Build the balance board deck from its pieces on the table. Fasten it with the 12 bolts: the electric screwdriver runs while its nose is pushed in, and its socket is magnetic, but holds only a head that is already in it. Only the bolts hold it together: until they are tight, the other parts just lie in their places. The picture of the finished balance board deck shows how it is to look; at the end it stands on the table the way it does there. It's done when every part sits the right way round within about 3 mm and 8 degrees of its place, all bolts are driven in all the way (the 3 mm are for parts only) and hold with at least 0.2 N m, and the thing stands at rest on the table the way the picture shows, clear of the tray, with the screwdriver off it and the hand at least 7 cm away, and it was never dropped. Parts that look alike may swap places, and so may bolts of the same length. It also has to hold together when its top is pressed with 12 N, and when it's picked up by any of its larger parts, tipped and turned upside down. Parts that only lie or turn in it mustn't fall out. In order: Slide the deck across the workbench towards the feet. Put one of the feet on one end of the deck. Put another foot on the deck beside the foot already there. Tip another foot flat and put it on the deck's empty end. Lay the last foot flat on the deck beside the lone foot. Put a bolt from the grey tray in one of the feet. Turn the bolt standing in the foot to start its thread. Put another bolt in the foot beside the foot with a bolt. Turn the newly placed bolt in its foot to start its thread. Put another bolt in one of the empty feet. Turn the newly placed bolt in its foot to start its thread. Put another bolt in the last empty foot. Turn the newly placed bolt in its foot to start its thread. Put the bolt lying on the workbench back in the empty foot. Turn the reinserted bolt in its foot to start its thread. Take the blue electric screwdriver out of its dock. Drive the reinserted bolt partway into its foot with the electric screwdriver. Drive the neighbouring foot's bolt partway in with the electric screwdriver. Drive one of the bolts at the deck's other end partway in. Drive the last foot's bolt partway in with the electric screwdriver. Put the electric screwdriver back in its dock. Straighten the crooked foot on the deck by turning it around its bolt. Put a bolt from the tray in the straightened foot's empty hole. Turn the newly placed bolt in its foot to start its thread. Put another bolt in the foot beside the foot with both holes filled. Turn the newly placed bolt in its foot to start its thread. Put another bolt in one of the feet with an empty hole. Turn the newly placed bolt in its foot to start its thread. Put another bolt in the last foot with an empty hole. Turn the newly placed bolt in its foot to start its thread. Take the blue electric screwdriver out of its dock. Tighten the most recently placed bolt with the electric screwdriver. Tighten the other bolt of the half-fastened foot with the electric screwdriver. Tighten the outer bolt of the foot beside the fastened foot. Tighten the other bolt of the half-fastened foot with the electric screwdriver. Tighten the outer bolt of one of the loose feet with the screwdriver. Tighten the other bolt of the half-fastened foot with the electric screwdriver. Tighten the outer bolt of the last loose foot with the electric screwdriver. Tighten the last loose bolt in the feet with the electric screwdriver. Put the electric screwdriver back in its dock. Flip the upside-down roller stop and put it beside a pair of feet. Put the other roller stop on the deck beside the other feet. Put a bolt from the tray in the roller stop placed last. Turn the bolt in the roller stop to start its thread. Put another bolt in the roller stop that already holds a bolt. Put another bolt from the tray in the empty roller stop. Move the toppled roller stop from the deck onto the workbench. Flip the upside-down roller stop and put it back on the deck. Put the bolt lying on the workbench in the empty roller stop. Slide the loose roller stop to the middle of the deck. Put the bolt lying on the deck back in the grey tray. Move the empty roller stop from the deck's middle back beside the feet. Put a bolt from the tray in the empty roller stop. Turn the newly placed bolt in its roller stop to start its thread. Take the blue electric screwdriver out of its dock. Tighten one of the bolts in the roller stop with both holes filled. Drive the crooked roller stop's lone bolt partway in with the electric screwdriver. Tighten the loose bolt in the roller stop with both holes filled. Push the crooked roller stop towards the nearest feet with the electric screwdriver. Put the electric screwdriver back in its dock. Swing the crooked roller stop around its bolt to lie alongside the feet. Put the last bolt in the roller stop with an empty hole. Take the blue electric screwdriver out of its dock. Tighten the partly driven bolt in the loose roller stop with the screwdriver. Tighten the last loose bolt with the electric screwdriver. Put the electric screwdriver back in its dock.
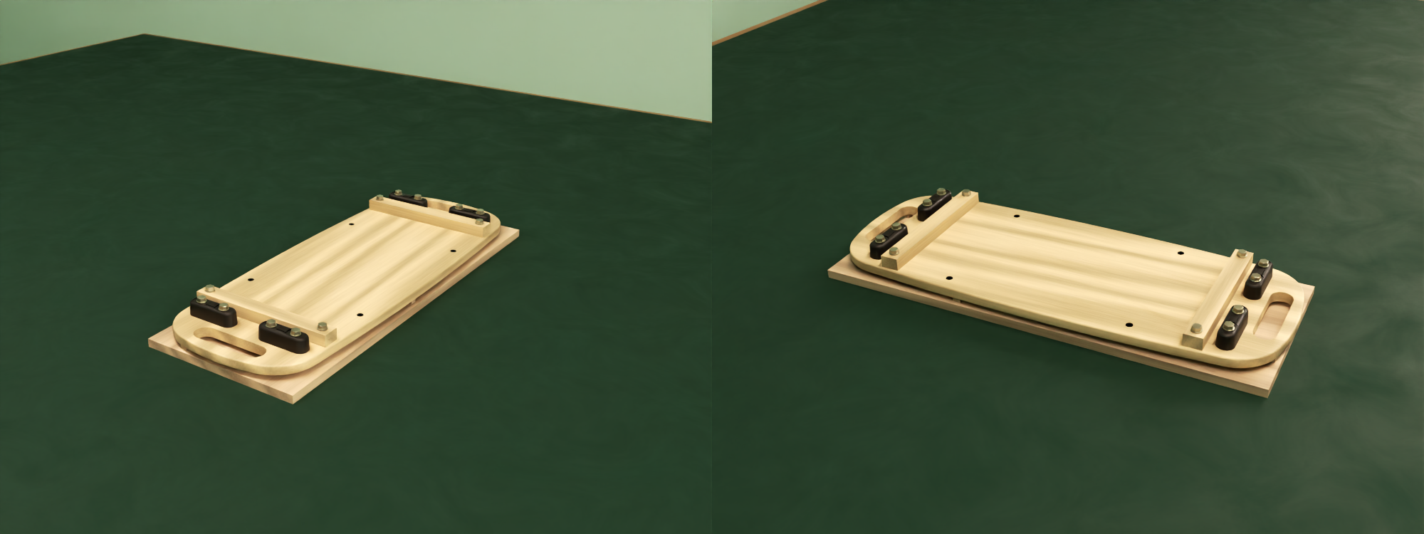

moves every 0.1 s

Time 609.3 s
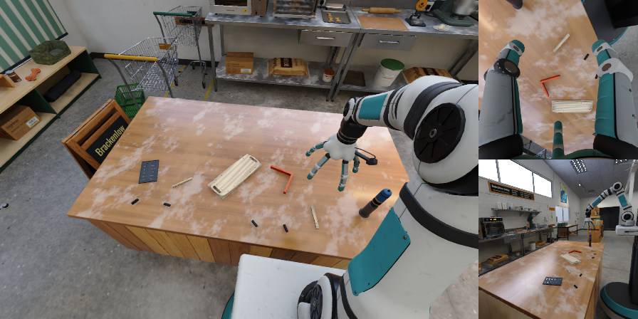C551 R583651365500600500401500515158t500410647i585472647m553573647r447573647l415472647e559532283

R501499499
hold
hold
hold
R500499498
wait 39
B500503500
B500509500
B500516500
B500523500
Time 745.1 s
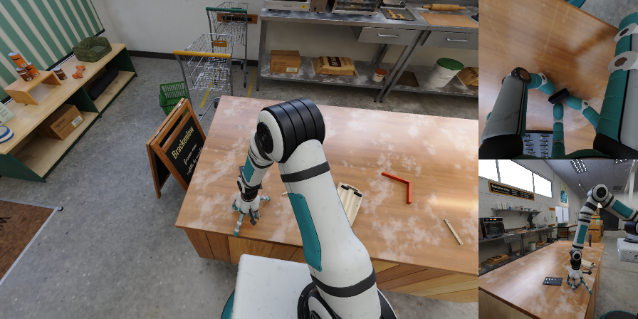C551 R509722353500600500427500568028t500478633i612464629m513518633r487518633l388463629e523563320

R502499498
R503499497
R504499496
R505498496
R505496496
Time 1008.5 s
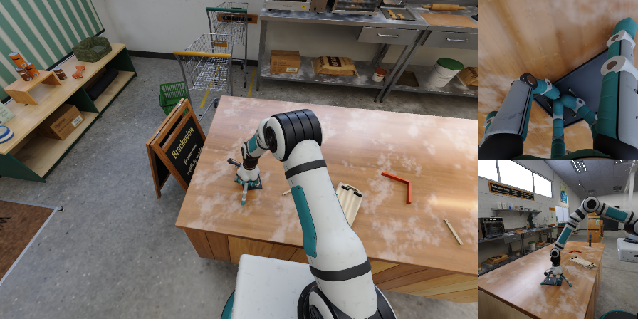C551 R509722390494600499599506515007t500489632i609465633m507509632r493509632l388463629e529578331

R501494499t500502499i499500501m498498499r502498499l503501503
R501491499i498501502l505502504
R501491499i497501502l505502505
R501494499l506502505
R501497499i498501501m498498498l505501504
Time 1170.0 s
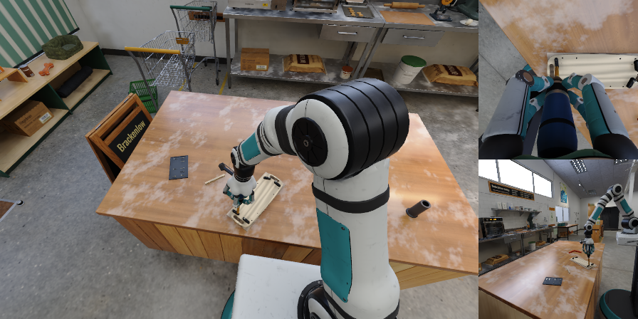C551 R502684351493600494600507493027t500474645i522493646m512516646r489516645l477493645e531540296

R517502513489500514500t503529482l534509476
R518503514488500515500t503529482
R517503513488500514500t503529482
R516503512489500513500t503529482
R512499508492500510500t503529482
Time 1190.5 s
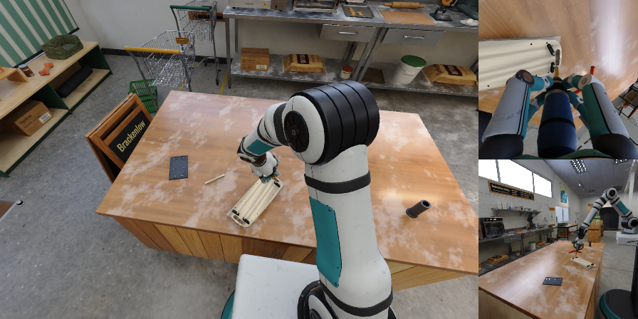C551 R533682381540588526592462488027t500474645i522493646m512515646r489516645l477493645e531547306

R501492499t503529482
Rt503529482
Rt503529482
Rt503529482
Rt503529482
Rt503529482
Rt503529482
Rt503529482
Rt503529482
Rt503529482
Rt503529482
Rt503529482
Rt503529482
Rt503529482
Rt503529482
Rt503529482
Rt503529482i458511462
Rt503529482
Rt503529482
Rt503529482
Rt503529482
Rt503529482
Rt503529482
Rt503529482
Rt503529482l533509477
Rt503529482
Rt503529482
Rt503529482
Rt503529482
Rt503529482
Rt503529482
Rt503529482
Rt503529482
Rt503529482
Rt503529482
Rt503529482
Rt503529482
Rt503529482
Rt503529482
Rt503529482
Rt503529482
Rt503529482
Rt503529482
Rt503529482
Rt503529482
Rt503529482
Rt503529482
Rt503529482
Rt503529482
Rt503529482
Rt503529482
Rt503529482
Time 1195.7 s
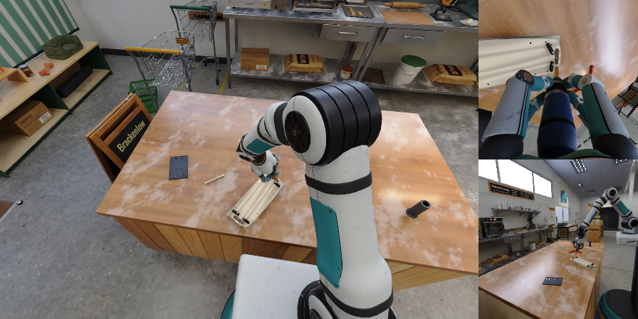C551 R533681381540588526592462488027t500474645i522493646m512515646r489516645l477493645e531546306

R512492499499503505500t503529482
R530483501498508511500t503529482
R544477501497512515500t503528483
R548476501496513516500t503528483
R547476501495513516500t503529482
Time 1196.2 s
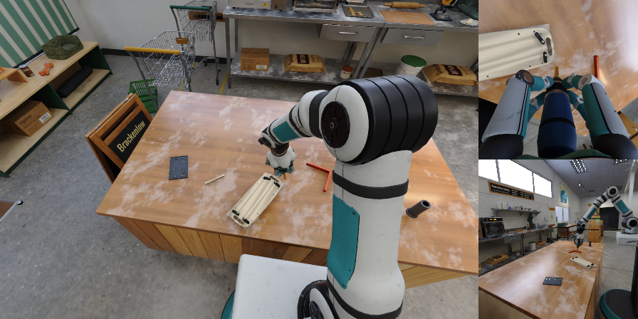C551 R549674382525595516595479475027t500474645i522493646m512515646r489516645l477493645e544541301

R545476502495513515500t503529482
R546477501494513513500t503529482
R548480498494513512500t503529482
R549485494495513509500t503529482
R550490491497512506500t503529482r522469469
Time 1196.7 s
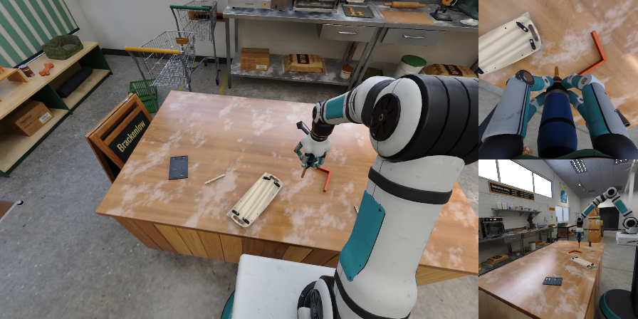C551 R573664381504600503589498454027t500474645i522493646m512515646r489516645l477493645e558540299

R552494488499511503500t503529482
R554496486500510501500t503529482
R554498485500510499500t503529482
R553499485500510499500t503529482
R551499485500510499500t503529482
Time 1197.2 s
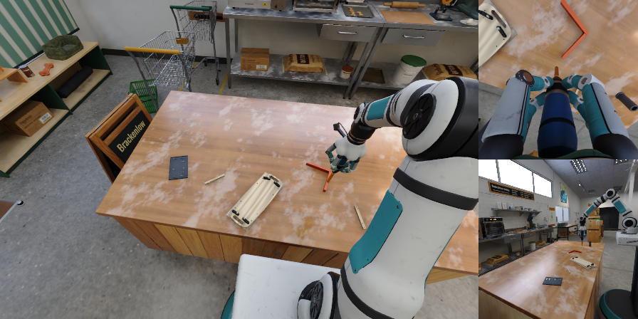C551 R602663374502600502578500437027t500474645i522493646m512515646r489516645l477493645e569541297

R551498486500510500500t503529482i458511463
R551498486500510500500t503529482
R551499484499510499500t503529482
R552499484500509499500t503529482
R553498486500509499500t503529482
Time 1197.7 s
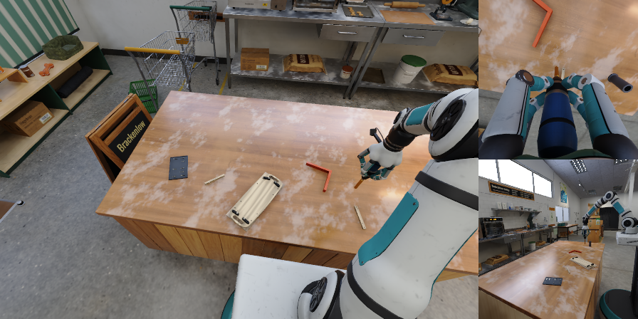C551 R630663367502600501565500424027t500474645i522493646m512515646r489516645l477493645e580544297

R554497486500510499500t503529482
R553498486500510500500t503529482
R551498486500510500500t503529482
R550497486500510499500t503529482
R550496487500510499500t503529482
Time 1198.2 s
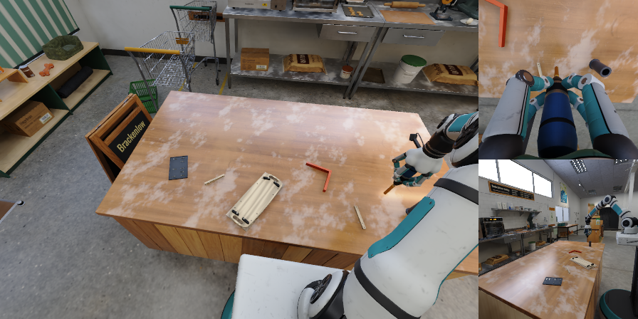C551 R658663360502600500550499413027t500474645i522493646m512515646r489516645l477493645e593551297

R551497487500510499500t503529482
R552498487500510499500t503529482
R551499487500509499500t503529482
R547498487500509499500t503529482
R541498488500508499500t503529482
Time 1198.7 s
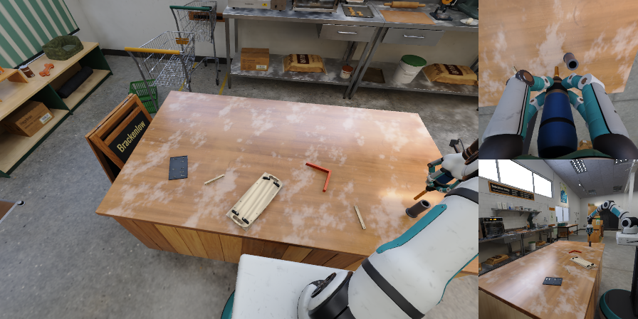C551 R686663353502600500533499406027t500474645i522493646m512515646r489516645l477493645e607564297

R532498491500506499500t503529482
R520498494500504499500t503529482
R510497497t503529482
R502497498501501500500t503529482
R499498499t503529482
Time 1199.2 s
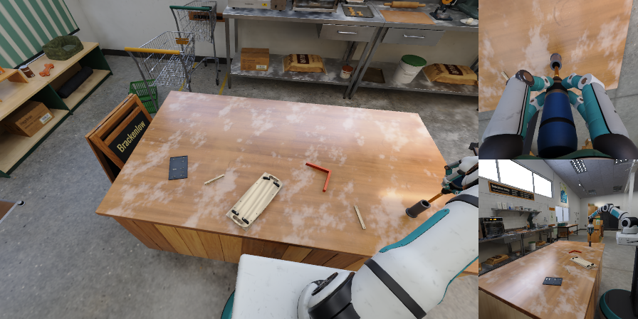C551 R696663351502600499527499404027t500474645i522493646m512515646r489516645l477493645e613571297

R499498499500500499500t503529482
Rt503529482
Rt503529482
Rt503529482
Rt503529482
Rt503529482
Rt503529482
Rt503529482
Rt503529482
Rt503529482
Rt503529482
R499501500t503529482
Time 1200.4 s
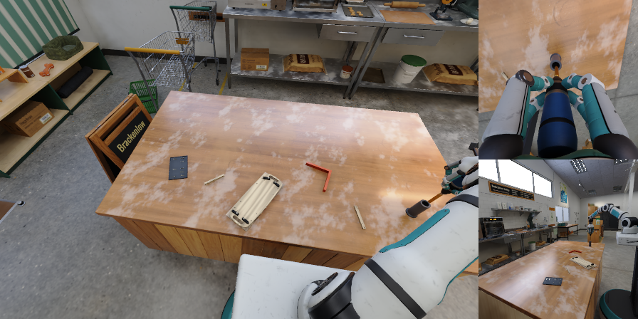C551 R696663351503600500527499404027t500474645i522493646m512515646r489516645l477493645e613571297

R499507500t503529482
R499513500t503529482
R499517500t503529482
R499518500t503529482
R498520499t503529482
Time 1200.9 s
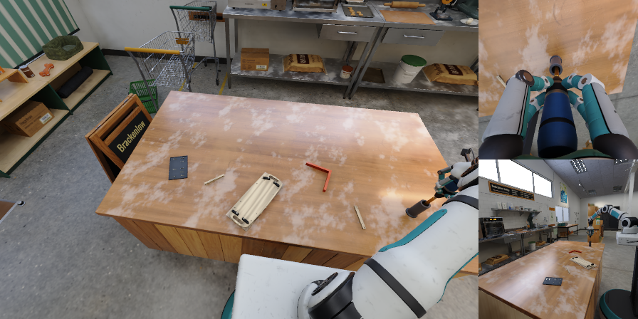C551 R696673351503600499527499404027t500474645i522493646m512515646r489516645l477493645e615574298

R498521499t503529482
R498521499t503529482
R498519500t503529482
R499516500t503529482
R499512499t503529482r523469469
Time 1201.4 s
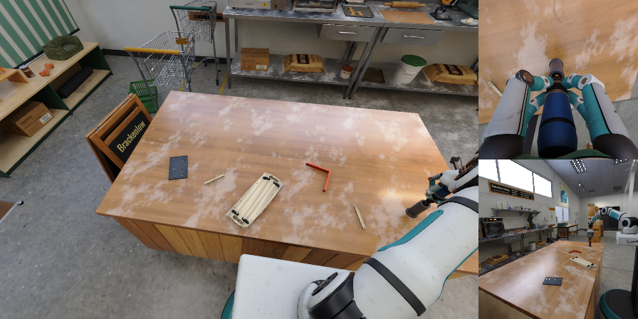C551 R696684351503600499527499404027t500474645i522493646m512515646r489516645l477493645e617579299

R499507499t503529482
R499503499t503529482
Rt503529482
Rt503529482
Rt503529482
R498497499t503529482
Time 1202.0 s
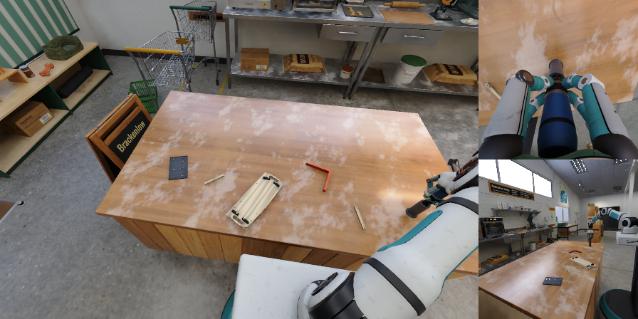C551 R696686351503600500527499404027t500474645i522493646m512515646r489516645l477493645e617581300

Rt503529482
Rt503529482
Rt503529482
R499499499t503529482
R499502499t503529482
R500503499t503529482
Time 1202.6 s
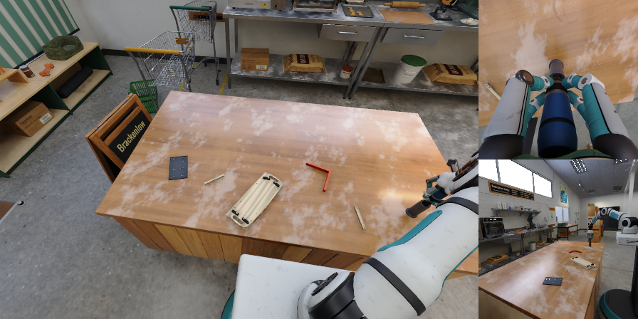C551 R696687351503600500527499404027t500474645i522493646m512515646r489516645l477493645e617581300

R500503499t503529482
R499503499t503529482
R499503499t503529482
R499502499t503529482m479469472
R500500499501500500500t503529482
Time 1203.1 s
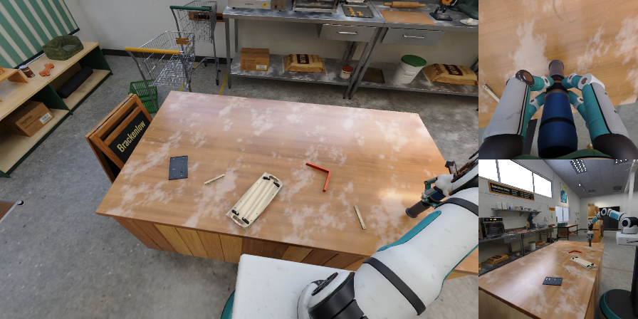C551 R696690351503600500527499404027t500474645i522493646m512515646r489516645l477493645e618583300

Rt503529482
R500499500500500500500t503529482i458511462
Rt503529482
Rt503529482i458511463
Rt503529482
Rt502528483i459511465m481470474r522470471l532508479
R500501499t501514494i477506487m490484490r512484489l517504492
Rt500499500i499500500m500499500r500499500l501500500
Ri501500500m500501500r500501500l499500500
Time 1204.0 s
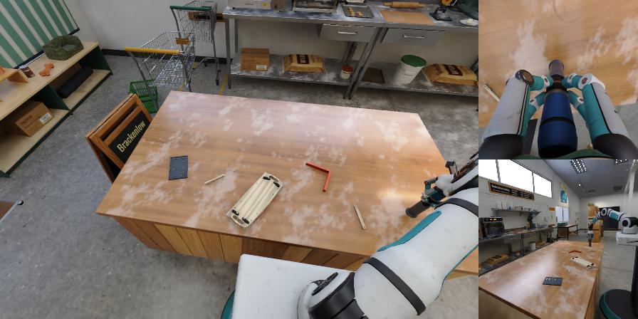C551 R697690351502600500527499404030t500472646i523493647m512516647r488517646l476492646e619583300

hold
R499501500t500500499i500500499m500500499r500500499
Rt500499499i500500499m501500499r500500499l500500499
Rt500495500i505498500m504504500r497504500l496498500
Rt500489501i512495500m509511499r492512500l490496500
Rt500487502i515495501m512516500r488517501l485494501
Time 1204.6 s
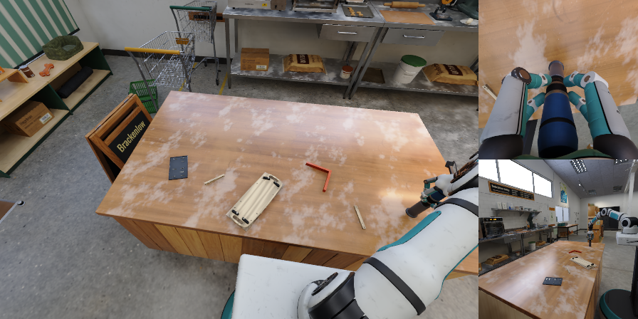C551 R696690351502600500527499404041t500466645i528491646m516521646r484522645l471491646e618583300

Rt500488501i513496500m510514500
Rr494508501
Rt500497500i504499500
R499490499t500501500l499500500
R500474499t500502500
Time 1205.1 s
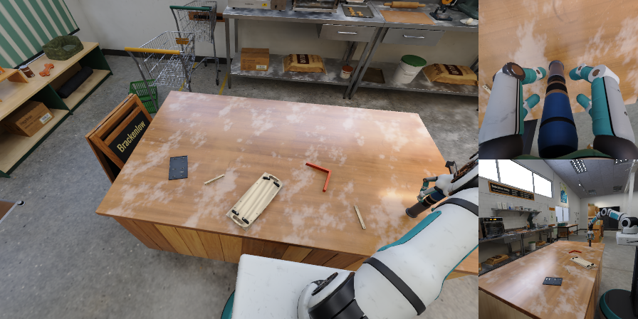C551 R696690351502600500527499404071t500455646i540487646m525534646r475535646l459486646e618582300

R500461499
R498457498
R498459499
R499461500
R499464500
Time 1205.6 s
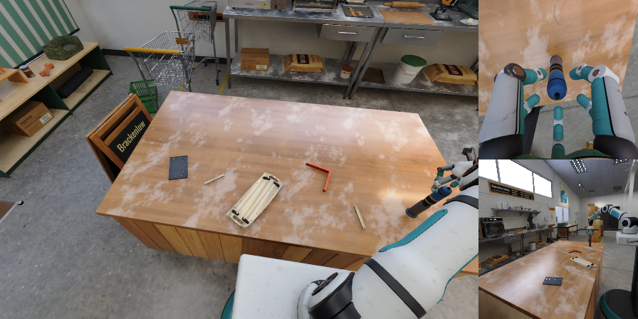C551 R696670351503600500527499404070t500457646i541487646m526535646r475535646l459487646e614573297

R498467499
R498474499
R499483499
R499491499
R499496499
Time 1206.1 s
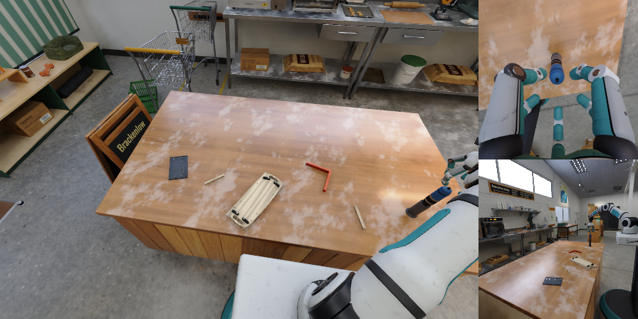C551 R696657351502600500527499404070t500457646i541487646m526535646r475535646l459487646e612569296

hold
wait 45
Rt500499500i502499501m500501500l499500501
Rt500491503i512496502m505508503r494507503l486495503
Rt500478504i533489503m515521504r485520504l464488502
Rt500464502i558481491m522530502r478530502l448483494
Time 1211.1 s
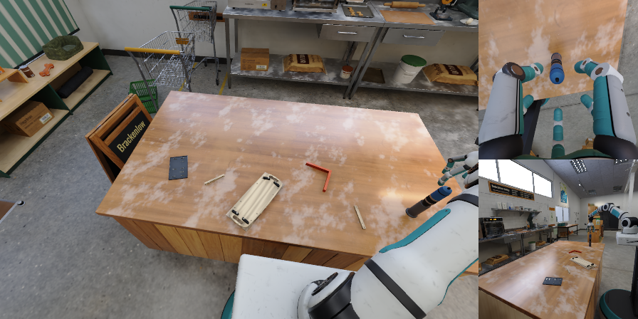C551 R696657351502600500527499404100t500442650i561480650m534547650r466547650l437479650e612569296

Rt500461498i554482485m521529498r479530498l444482481
Rt500475496i535489485m515520496r485521496l460487480
Rt500488496i513496492l481494488
Rt500497498i511496491l490497493
hold
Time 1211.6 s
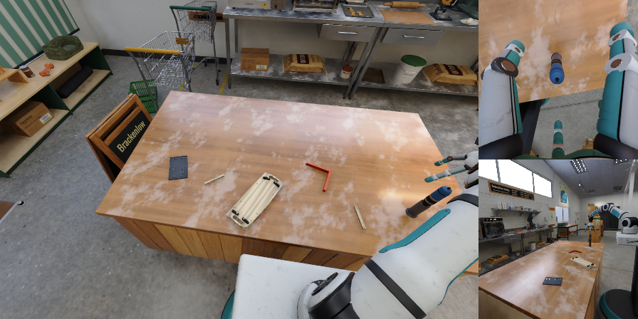C551 R696657351502600500527499404158t500410646i608465634m553572647r447572647l389464631e612569296

hold
R499498498t500503500i503499497m499499499r501499499
R496498486t500504501m499499500r501498500
R493498472t500512503i498501502m495493503r505493503l503501503
R493498468t500501500i501500500m499500500r500499500l499500500
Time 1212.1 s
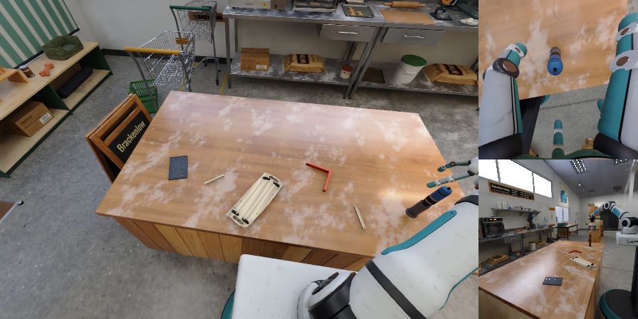C551 R695657343503600500527499404153t500417648i612464630m550569648r450569648l388464630e611564293

R494499474t500498499
R496499482
R498499489m501501499
R499498494
hold
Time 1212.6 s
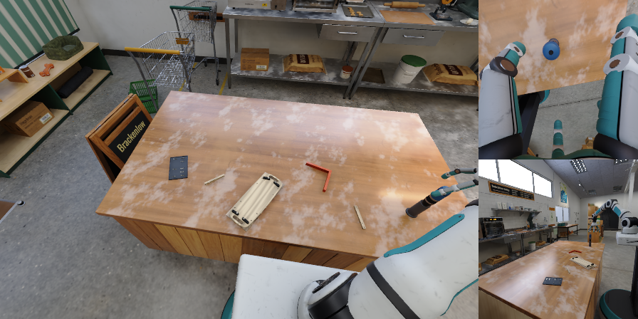C551 R694657337502600500527499404158t500413646i611464631m551570647r449570647l388464630e609560289

hold
hold
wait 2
B500505500
B501514500
B501526500
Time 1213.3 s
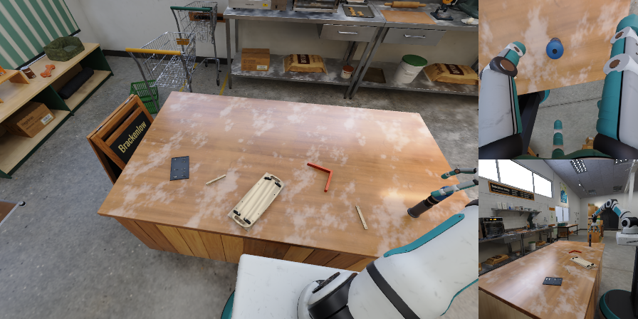C551 R693657337502600500527499404158t500413646i611464631m551571647r449570647l388464630e609560289

B501537500
B502547500
B503555500
B503561499
B503564499
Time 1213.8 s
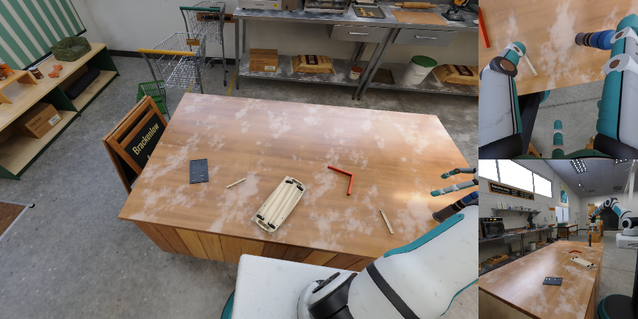C551 R693657337502600500527499404158t500413646i611464631m551571647r449570647l388464630e612559288

B502565500
B502564500
B502561500
B503556500
B502549500
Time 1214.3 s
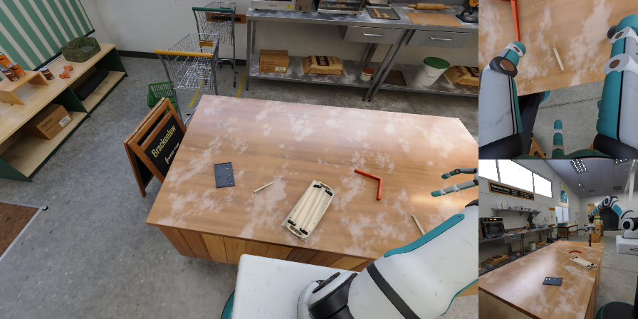C551 R694656337503600500527499404158t500413646i611464631m551571647r448570647l388464630e612560288

B502540500
B501529500
B501517500
hold
hold
